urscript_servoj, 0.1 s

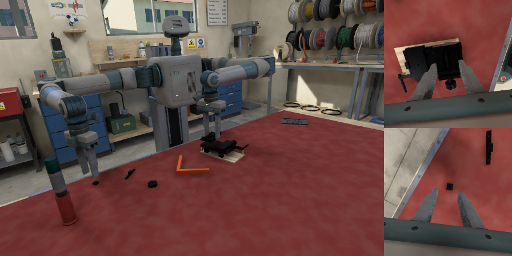R joints 90 95 -94 106 -91 87 76, 405 -635 57, 0 0 -100, 90 43 0, 48. L joints 93 4 -93 103 -87 86 22, 487 -101 83, 0 0 -100, -97 -24 0, 51. Torso joints 585. Base. Camera 1245 -705 481, -79 51 -35, 57 82 -7
servoj([1.5769, 1.6532, -1.6346, 1.8575, -1.5909, 1.5162, 1.3263]) # right
rq_move(160) # right
servoj([1.6302, 0.0752, -1.6277, 1.7917, -1.5271, 1.5048, 0.3845]) # left
rq_move(154) # left
set_torso([0.585])
set_base([0.000, 0.000, 0.0000])

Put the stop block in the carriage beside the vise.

servoj([1.5707, 1.6509, -1.6393, 1.8537, -1.5919, 1.5065, 1.3249]) # right
rq_move(166) # right
servoj([1.6316, 0.0754, -1.6259, 1.7917, -1.5249, 1.5059, 0.3845]) # left
rq_move(175) # left
set_base([0.000, 0.000, -0.0001])
